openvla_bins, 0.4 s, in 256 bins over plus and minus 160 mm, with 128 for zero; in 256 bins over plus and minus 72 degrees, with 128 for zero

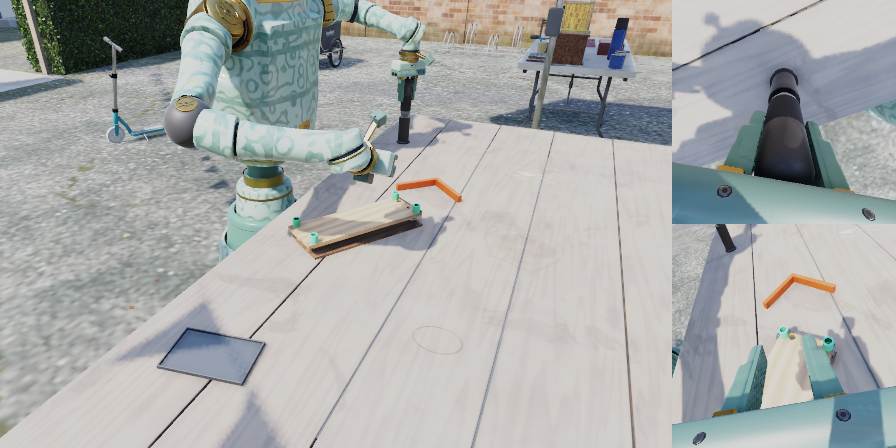R 103 -125 1076, 41 4 91, 89 22 -41, 34. L 240 -434 1661, -1 88 48, -87 23 -43, 36. Base. Camera 577, 0 -88 -48

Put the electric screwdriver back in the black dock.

128 128 128 128 128 128 79 129 128 128 128 128 128 143 128 128 128
